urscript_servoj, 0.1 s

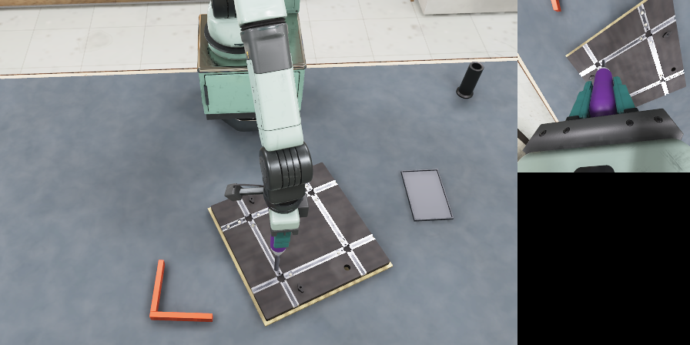R joints -4 42 5 95 -5 43 -81, 515 36 189, 0 0 -100, -100 -4 0, 34. Camera 1001 -31 1071, -58 3 -81, 5 100 0
servoj([-0.0658, 0.7384, 0.0908, 1.6638, -0.0938, 0.7460, -1.4072])
rq_move(162)

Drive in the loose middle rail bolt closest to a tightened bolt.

servoj([-0.0651, 0.7435, 0.0909, 1.6735, -0.0940, 0.7271, -1.4070])
rq_move(189)
